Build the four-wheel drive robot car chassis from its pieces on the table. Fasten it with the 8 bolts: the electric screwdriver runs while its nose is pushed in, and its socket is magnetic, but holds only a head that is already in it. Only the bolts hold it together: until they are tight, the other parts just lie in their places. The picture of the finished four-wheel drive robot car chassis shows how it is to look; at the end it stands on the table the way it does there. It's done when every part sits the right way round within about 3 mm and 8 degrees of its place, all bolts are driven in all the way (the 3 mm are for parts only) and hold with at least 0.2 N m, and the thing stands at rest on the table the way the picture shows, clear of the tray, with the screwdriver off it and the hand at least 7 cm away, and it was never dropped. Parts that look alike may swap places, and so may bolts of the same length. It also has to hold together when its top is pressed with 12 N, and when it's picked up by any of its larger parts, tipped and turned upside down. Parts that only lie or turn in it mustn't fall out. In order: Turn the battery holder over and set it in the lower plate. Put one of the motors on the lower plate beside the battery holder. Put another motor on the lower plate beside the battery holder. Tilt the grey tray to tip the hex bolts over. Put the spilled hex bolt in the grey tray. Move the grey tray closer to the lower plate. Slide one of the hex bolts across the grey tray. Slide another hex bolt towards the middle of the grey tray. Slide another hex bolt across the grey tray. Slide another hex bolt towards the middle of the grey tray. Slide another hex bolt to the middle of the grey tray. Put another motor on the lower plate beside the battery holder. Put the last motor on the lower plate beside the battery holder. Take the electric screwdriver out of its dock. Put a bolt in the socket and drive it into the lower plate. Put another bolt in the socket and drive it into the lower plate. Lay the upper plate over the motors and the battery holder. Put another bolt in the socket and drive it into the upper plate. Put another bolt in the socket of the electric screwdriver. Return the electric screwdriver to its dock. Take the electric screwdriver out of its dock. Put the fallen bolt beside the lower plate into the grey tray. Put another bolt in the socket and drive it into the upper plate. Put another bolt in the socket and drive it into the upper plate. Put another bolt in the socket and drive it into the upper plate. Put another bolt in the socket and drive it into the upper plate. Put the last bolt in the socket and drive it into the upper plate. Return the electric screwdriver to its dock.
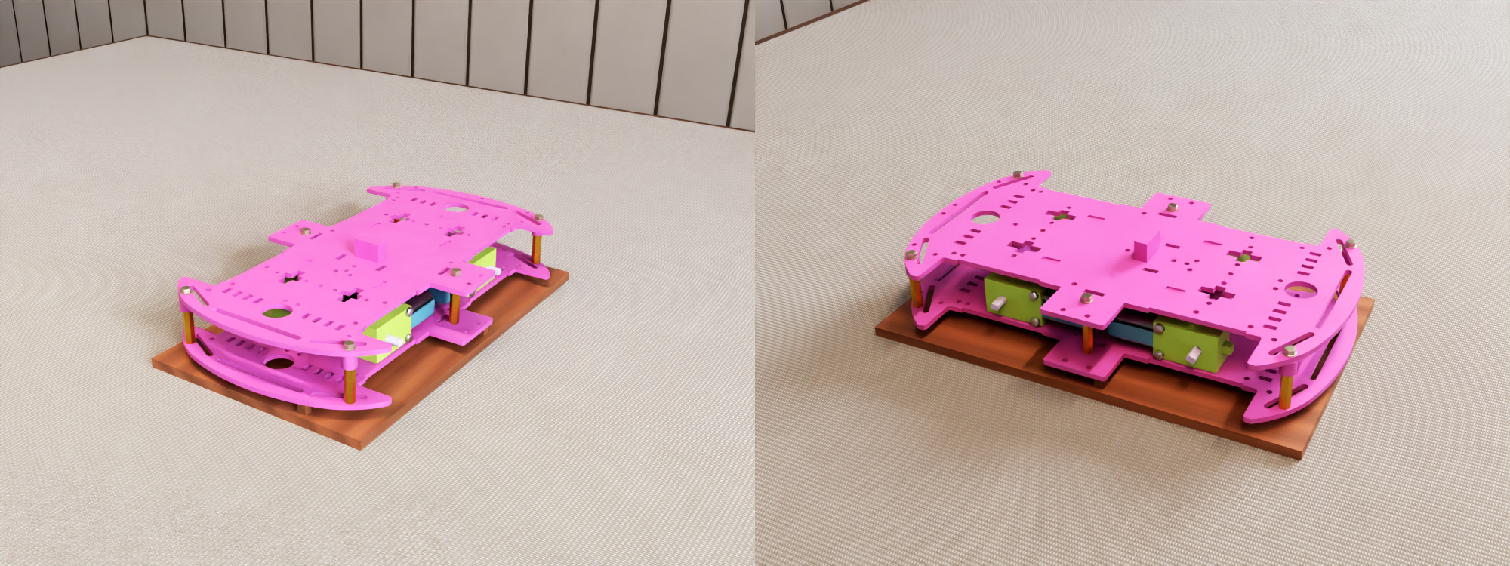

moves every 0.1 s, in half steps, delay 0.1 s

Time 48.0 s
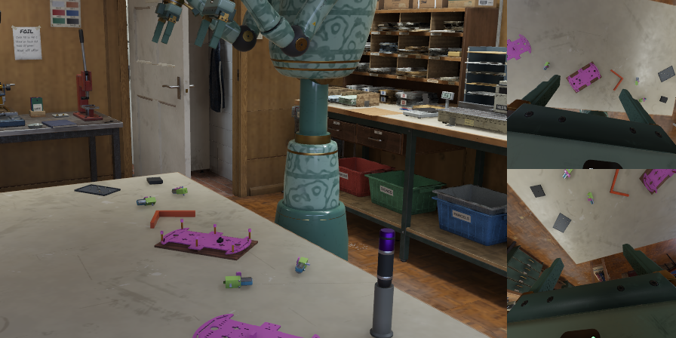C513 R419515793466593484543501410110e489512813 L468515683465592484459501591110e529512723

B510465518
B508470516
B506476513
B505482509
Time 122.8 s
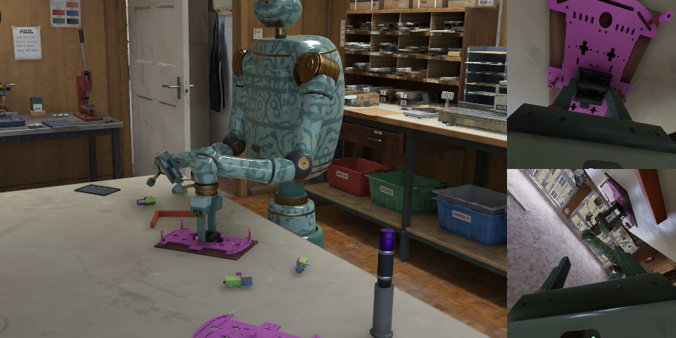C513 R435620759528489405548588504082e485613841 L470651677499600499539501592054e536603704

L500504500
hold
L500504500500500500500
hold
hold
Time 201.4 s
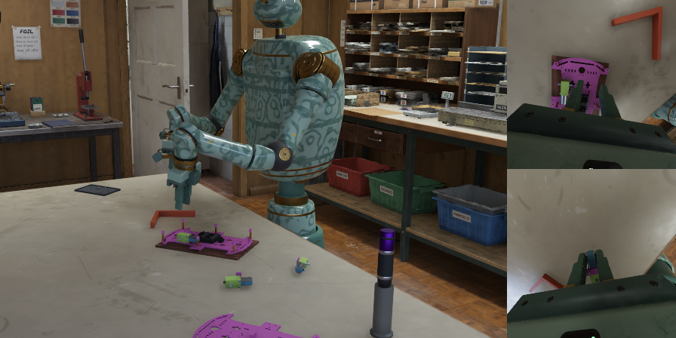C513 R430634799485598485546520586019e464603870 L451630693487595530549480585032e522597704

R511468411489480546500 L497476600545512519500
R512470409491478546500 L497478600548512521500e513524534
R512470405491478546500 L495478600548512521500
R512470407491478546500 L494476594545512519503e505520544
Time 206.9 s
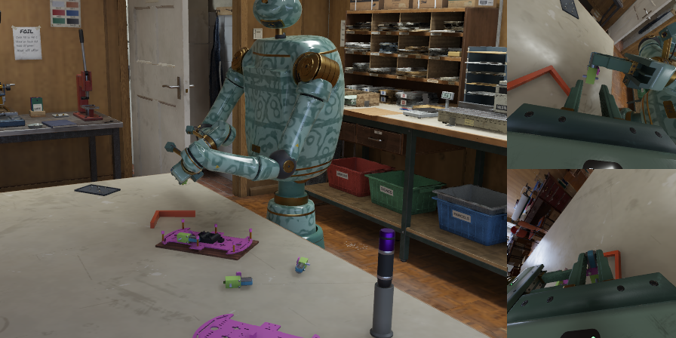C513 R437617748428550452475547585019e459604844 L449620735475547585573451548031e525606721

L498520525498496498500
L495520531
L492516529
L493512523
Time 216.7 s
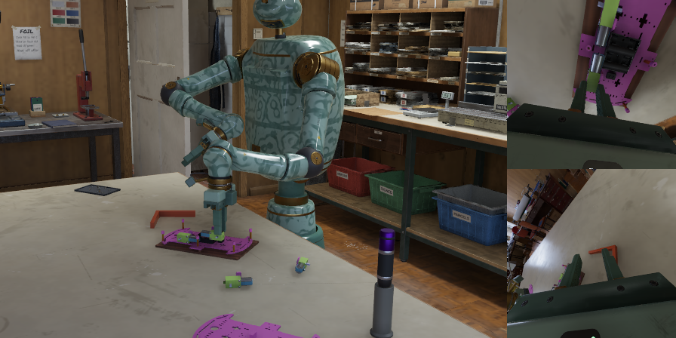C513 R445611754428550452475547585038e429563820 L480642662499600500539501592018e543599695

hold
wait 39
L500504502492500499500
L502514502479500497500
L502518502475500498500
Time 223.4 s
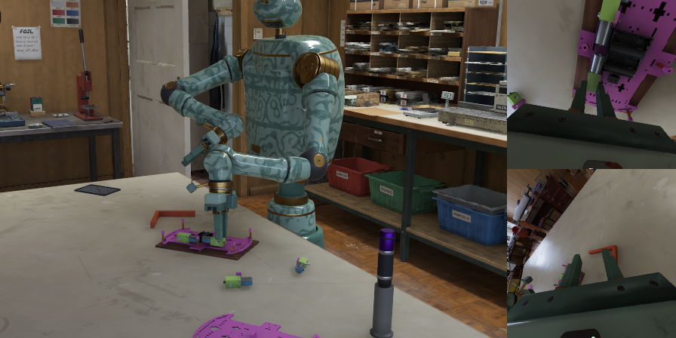C513 R445611754428550452475547585038e429563820 L481646662500599483539515591018e546601697

L495500505
L495500505502500502500
L496500503506500501500
L498500500510500502500
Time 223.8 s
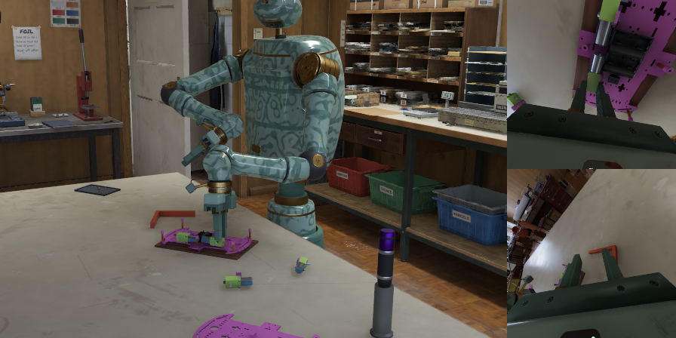C513 R445611754428550452475547585038e429563820 L480647663500599484539514591018e545601697

L498500498512500502500
L500502498514498502500
L500502498514500502500
L500502498512500502500
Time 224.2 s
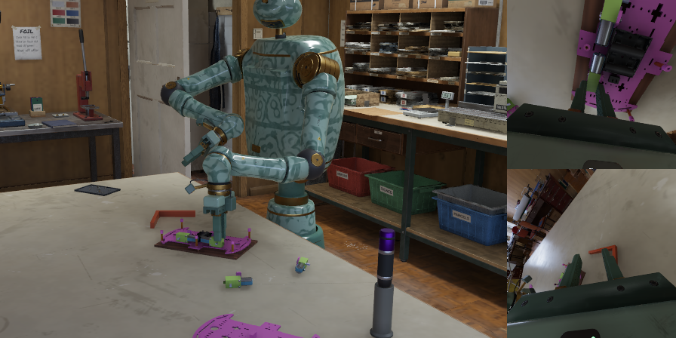C513 R445611754428550452475547585038e429563820 L480647663500600496539504592018e543600696

L502502498
L502504498502500500500
L504504497
L504504497500500500500
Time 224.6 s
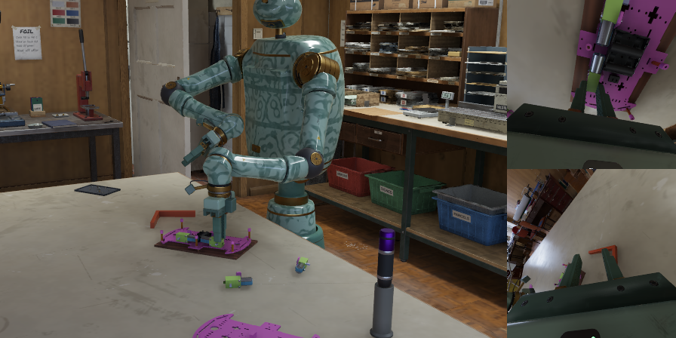C513 R445611754428550452475547585038e429563820 L480647662499600500539501592018e543599695

L504506497
hold
L502506498
hold
hold
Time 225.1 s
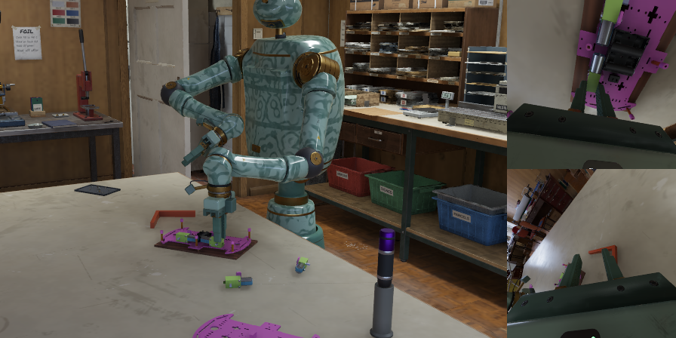C513 R445611754428550452475547585038e429563820 L480647662499600500539500592018e543599695

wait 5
L504504497
L504494497
L503484495
L503476495
L502478500
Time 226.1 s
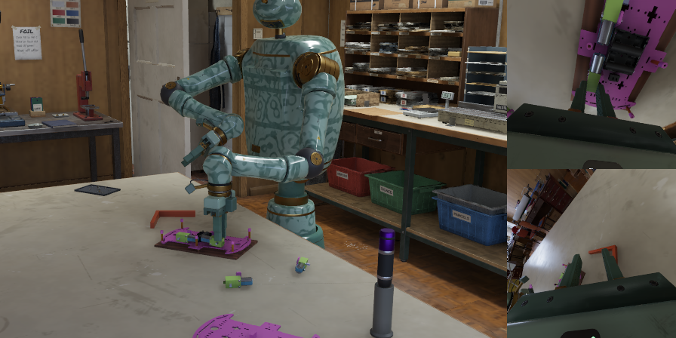C513 R445611754428550452475547585038e429563820 L480644661499600500539501592018e543599695

hold
L500496500
hold
hold
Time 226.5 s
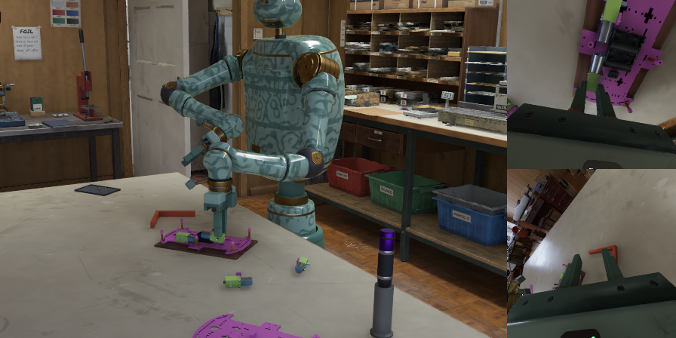C513 R445611754428550452475547585038e429563820 L480643661499600499539501592018e543598694

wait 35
L500498500498500500500
L499502504487500496500e498508512
L497508509474502492500
L497512509477502493500
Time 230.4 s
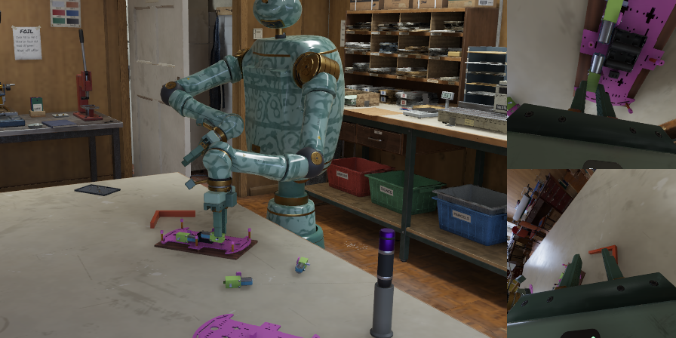C513 R445611754428550452475547585038e429562820 L480644662501600493539506592018e543600696

L499512504486500498500
L500510502492500499500
L500506500
L500504500500500500500
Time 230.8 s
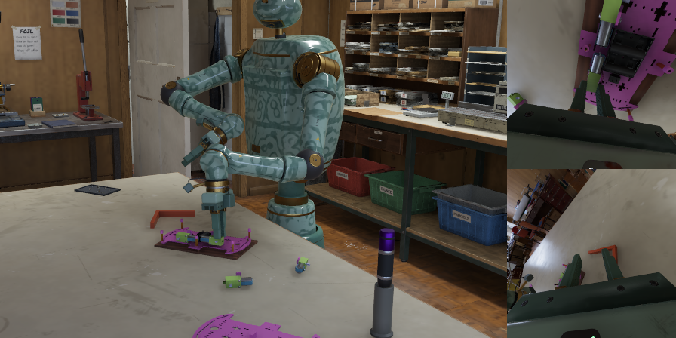C513 R445611754428550452475547585038e429562820 L480646663503598482540515590018e544601697

hold
hold
hold
hold
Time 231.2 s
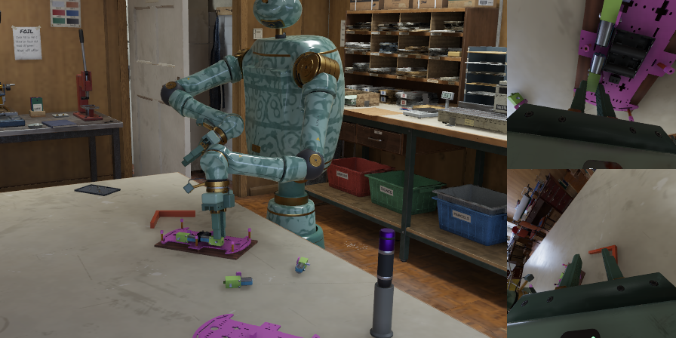C513 R445611754428550452475547585038e429563820 L480646663503598482540515590018e544601697

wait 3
L502502502
hold
L502500502
L503500504
hold
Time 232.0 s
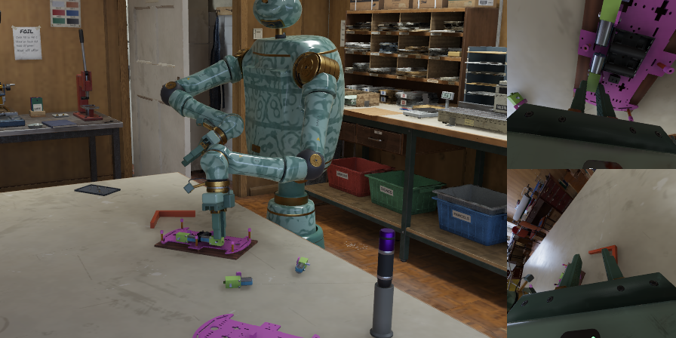C513 R445611754428550452475547585038e429563820 L480646663503598482540515591018e544601698

L500500502
L501500504
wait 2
L499500504
hold
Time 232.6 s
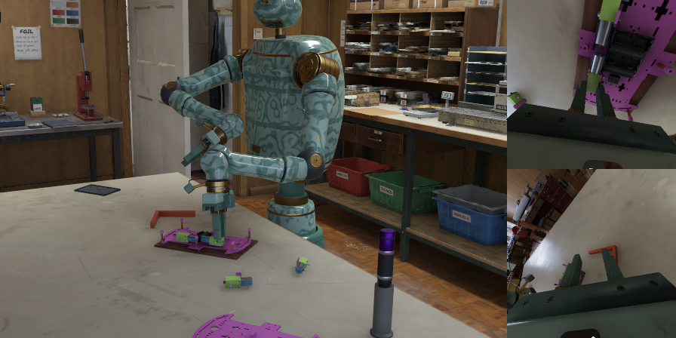C513 R445611754428550452475547585038e429562820 L480646663503598482539515591018e544601698

L497498505
L497498507
hold
L496500503504500501500
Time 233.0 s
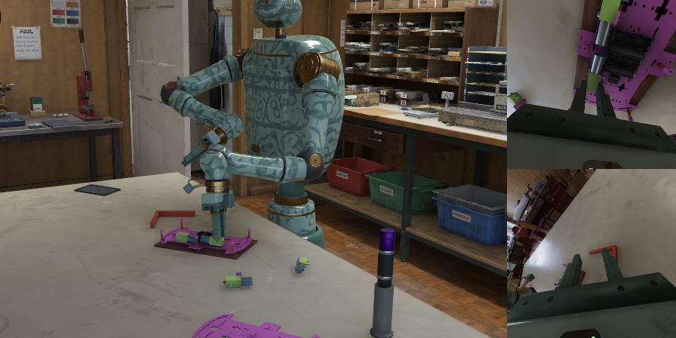C513 R445611754428550452475547585038e429563820 L480646664504598482540515591018e544601698

L496502501510500500500
L496502501514500502500
L496502499514500502500
L498500498514500502500
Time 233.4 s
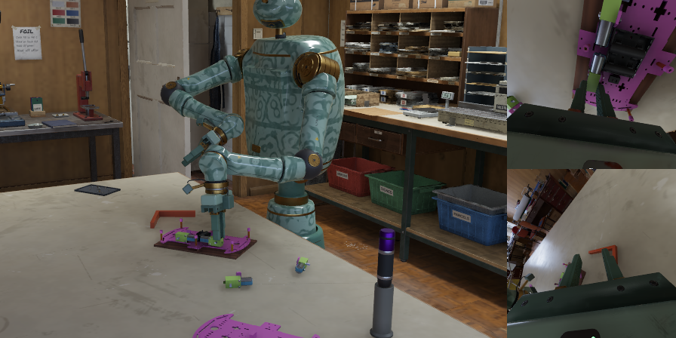C513 R445611754428550452475547585038e429563820 L479647664503599490540508592018e542600697

L500500498514500502500
L500500498509500503500
L502502498
L504502499
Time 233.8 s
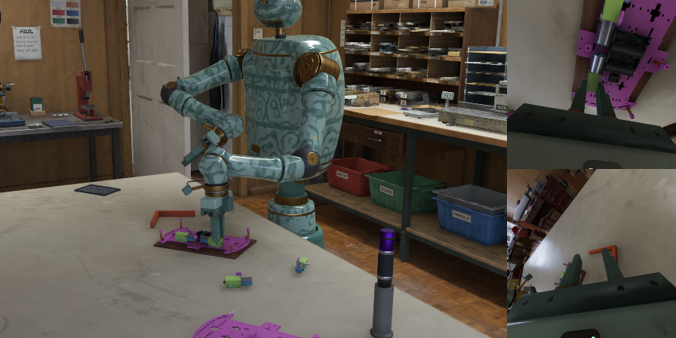C513 R445611754428550452475547585038e429562820 L479647663502600498540501592018e541599696

hold
hold
L502504498
hold
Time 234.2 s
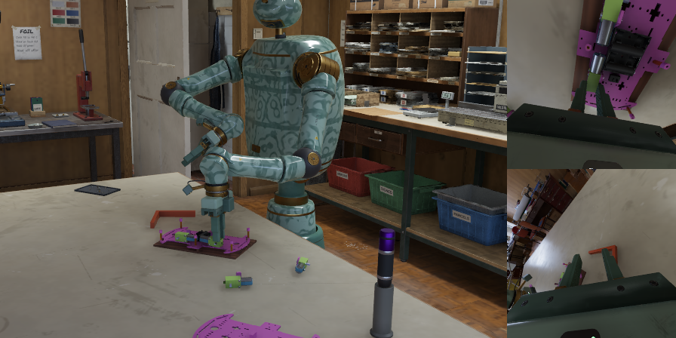C513 R445611754428550452475547585038e429562820 L479647663502600498540501592018e541599696

hold
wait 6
L502494498
L504484497
L503478495
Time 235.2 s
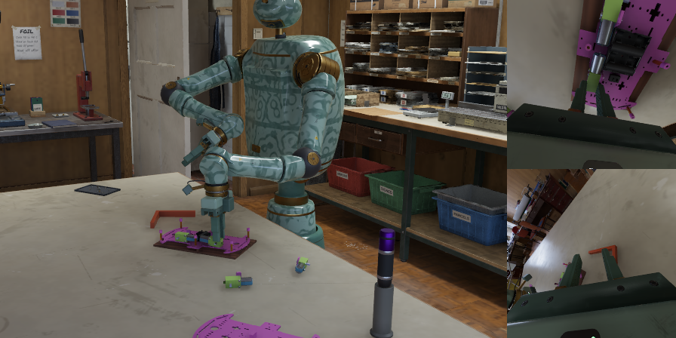C513 R445611754428550452475547585038e429563820 L479646663502600498540501592018e541599696

L502478498
L500484500
hold
hold
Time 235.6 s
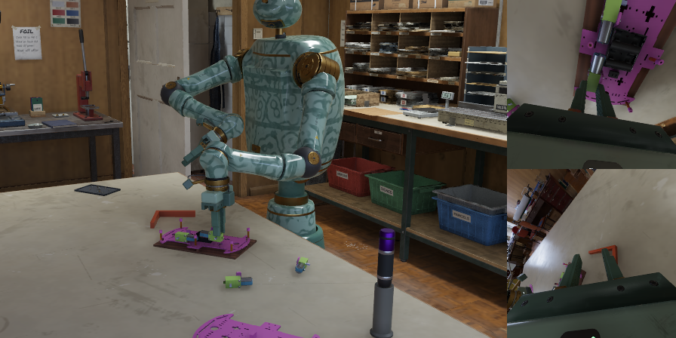C513 R445611754428550452475547585038e429562820 L479643662502600498540501592018e541599695

hold
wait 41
L500500502495500497500
L499504504483502493500
L497508507474502492500
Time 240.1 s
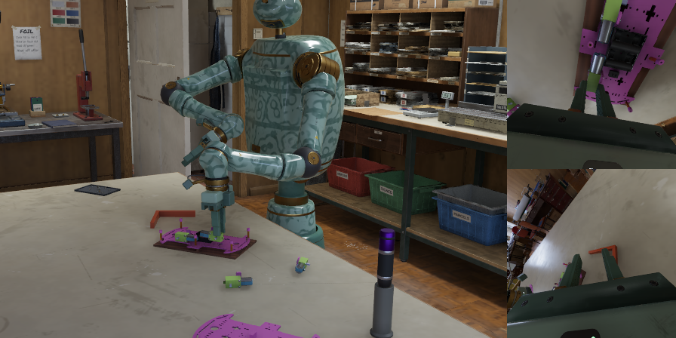C513 R445611754428550452475547585038e429562820 L479643663505600492540505591018e541599696

L499512504479500495500
L500512502488500498500
L500508502
L500504502
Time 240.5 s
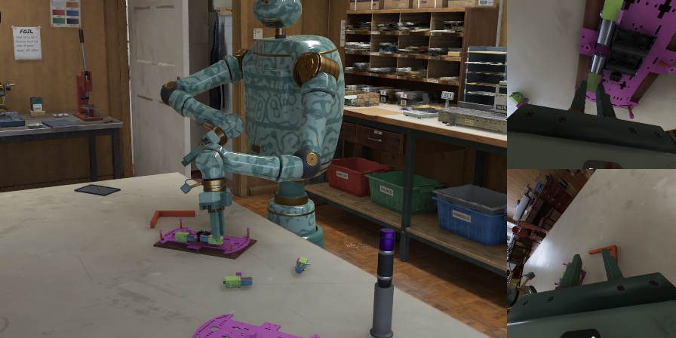C513 R445611754428550452475547585038e429562820 L479646663508598481541514590018e541600697

L500504502
hold
hold
hold
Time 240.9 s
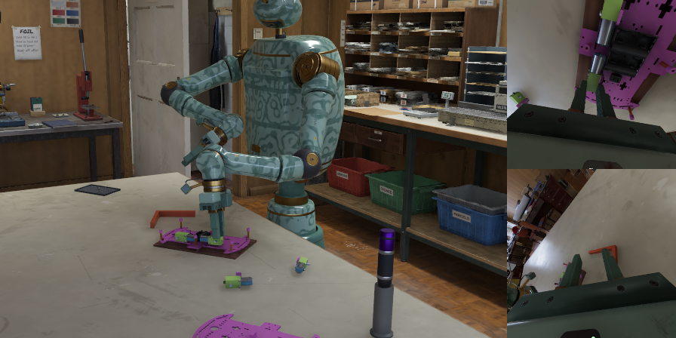C513 R445611754428550452475547585038e429562820 L479646663507598481541514590018e541600697

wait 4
L502502502
L503500504
L503500504
L501500504
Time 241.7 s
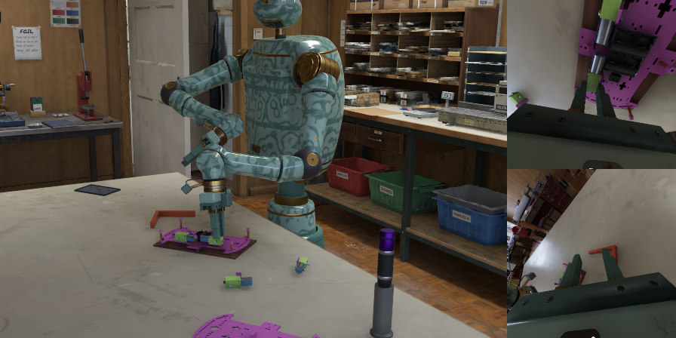C513 R445611754428550452475547585038e429563820 L479646664508598481541514590018e542600697

L501500504
hold
L501500504
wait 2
L499500506
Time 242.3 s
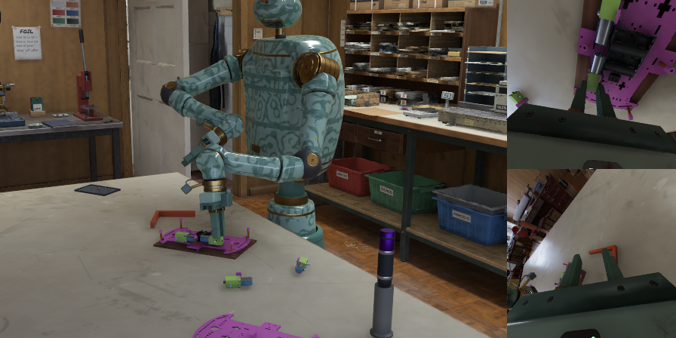C513 R445611754428550452475547585038e429562820 L479646664508598480540515590018e542600698

hold
L497500505
hold
L496500503
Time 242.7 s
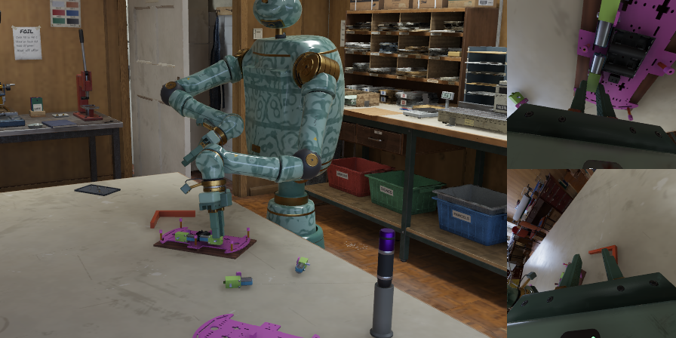C513 R445611754428550452475547585038e429562820 L479646664508598481541514590018e541600698

L496500503506500501500
L496500501510500502500
L498502498514500502500
L499502496514500502500
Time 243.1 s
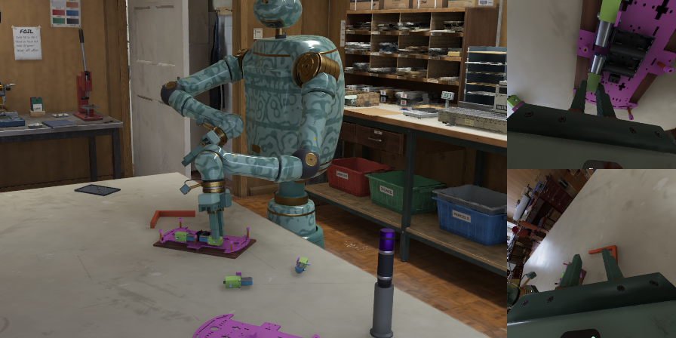C513 R445611754428550452475547585038e429563820 L479647664508599488541508591018e540600697

L499502496514500502500
L500502498512500502500
L502500498
hold
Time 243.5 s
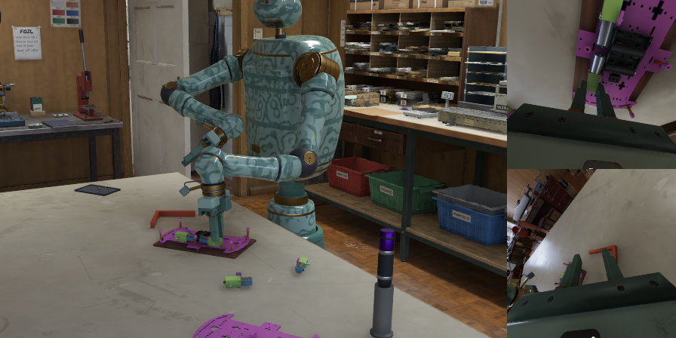C513 R445611754428550452475547585038e429562820 L479647664507600497541500591018e539599696

L504500497
hold
hold
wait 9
L502500498500500498515
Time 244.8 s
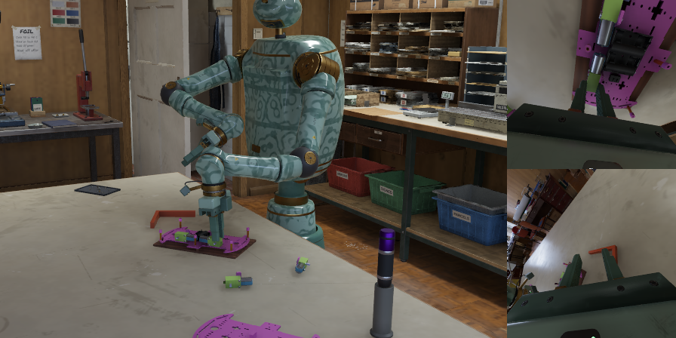C513 R445611754428550452475547585038e429562820 L479647664506600497541500591018e539599696

L502500498500500498510
hold
hold
L500496502
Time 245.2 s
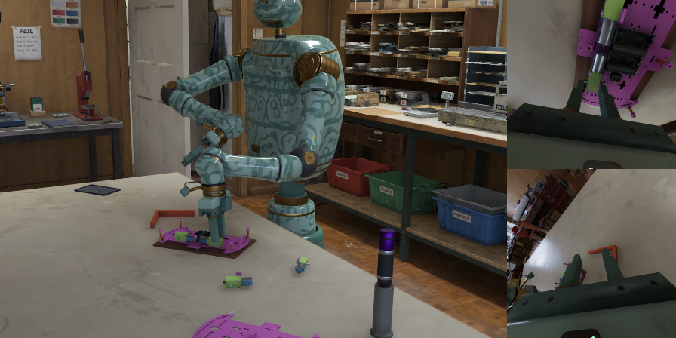C513 R445611754428550452475547585038e429562820 L479647663507600497541500591028e539598696

L500482502
L500466500
L500452500
L500444500
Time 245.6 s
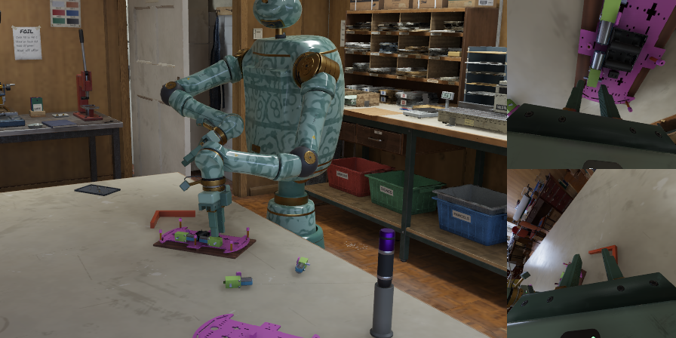C513 R445611754428550452475547585038e429562820 L479639664507600497541500591028e538598695

L500448498
L500460498500500500500e502482475
L500478500
hold
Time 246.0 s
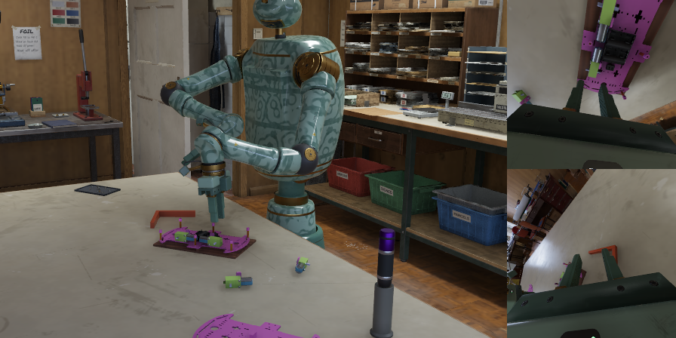C513 R445611754428550452475547585038e429563820 L479632663507600496541501591028e539595691

L500498500
hold
hold
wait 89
B500497500
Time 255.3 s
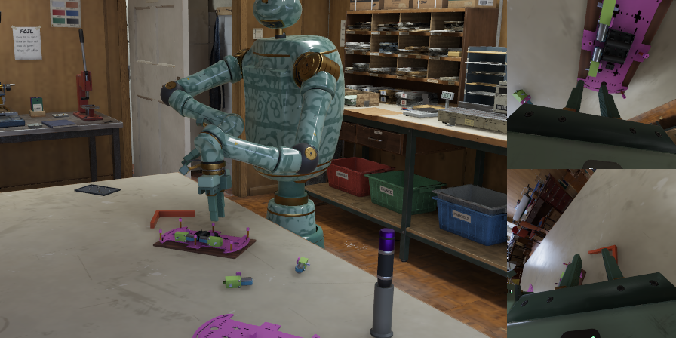C513 R445611754428550452475547585038e429563820 L479632663507600497541500591028e539595691

B500488500
B500476501
B500465502
B500455502
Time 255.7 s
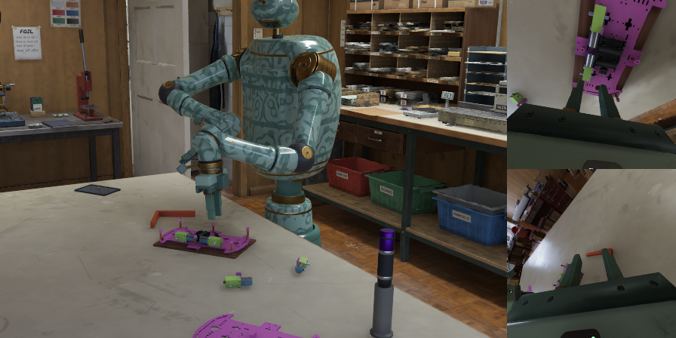C513 R441611762428550452475547585038e424563829 L474632672507600497541500591028e534595700

B499449502
B499447502
B500448502
B500451502
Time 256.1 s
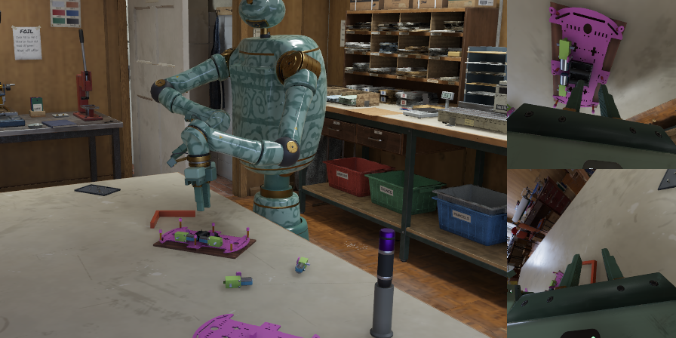C513 R429611784429550451475547585038e413563848 L463632694507600497540500592028e524595720

B500458501
B500469501
B500481501
hold
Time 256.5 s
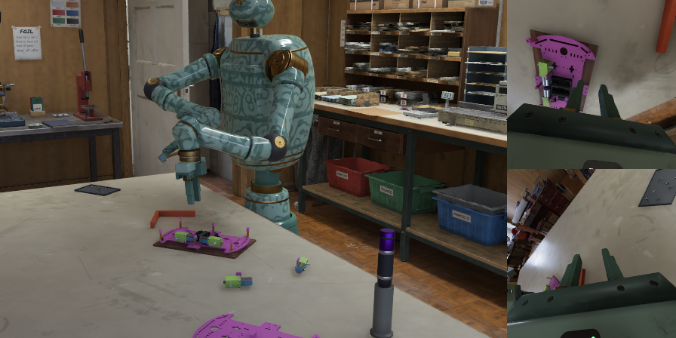C513 R423611795429550451474547584038e407563860 L458632704507600496540501592028e518595732

hold
hold
hold
hold
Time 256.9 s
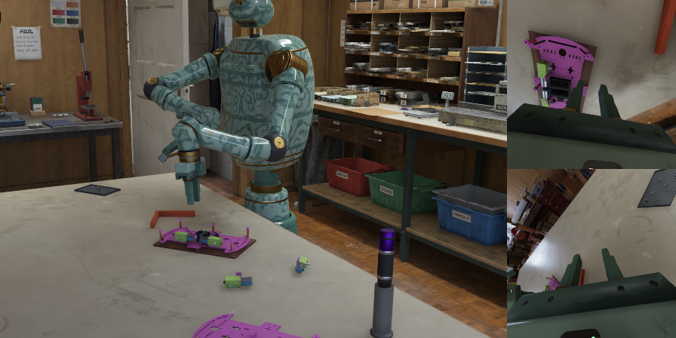C513 R424611794429550451474547585038e406563860 L458632704507600497540500592028e518595733

hold
hold
hold
hold
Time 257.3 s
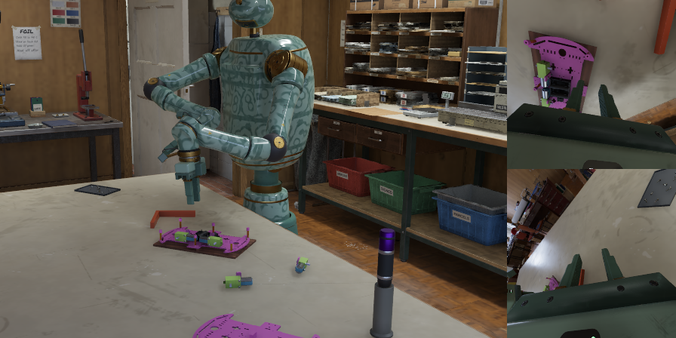C513 R424611794429550451474547585038e406563860 L458632704507600497540500592028e518595733

hold
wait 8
R498500502500500498505
R481508509503504491500
R462520518506508485509
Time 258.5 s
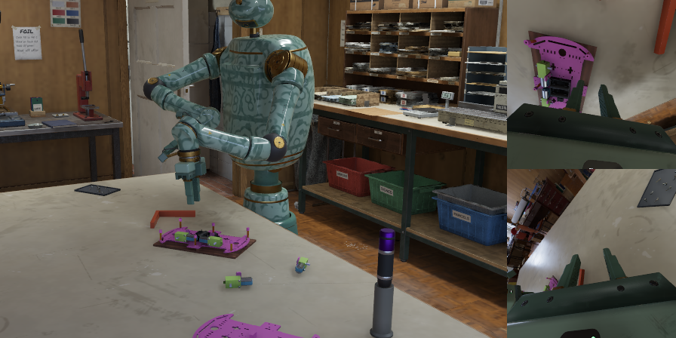C513 R422612795429552452477547585043e405561862 L458632704507600497540500592028e518595733

R443530527509510476500
R430534533512512470509
R427536536513514466500
R427536538513516466510
